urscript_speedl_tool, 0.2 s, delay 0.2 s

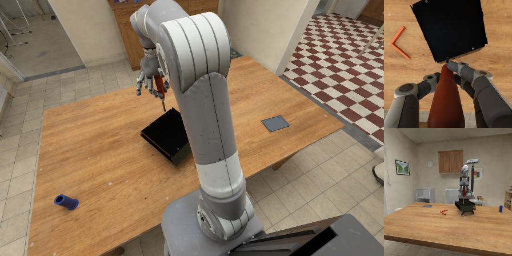R -154 483 607, 0 100 0, -90 0 -44, 17, tips 0 -24 175, 30 7 177, 0 17 178, -30 95 176. Base. Camera 776, 0 79 62, 100 0 0

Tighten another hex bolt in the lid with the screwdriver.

speedl(in_tool([0.009, 0.000, 0.042, 0.00, 0.00, 0.00]), a=5)
rq_move(251)
set_thumb([0.000, 0.000, 0.000])
set_index([0.000, 0.000, 0.000])
set_middle([0.000, 0.000, 0.000])
set_ring([0.000, 0.000, 0.000])
set_base([0.000, 0.000, 0.00])
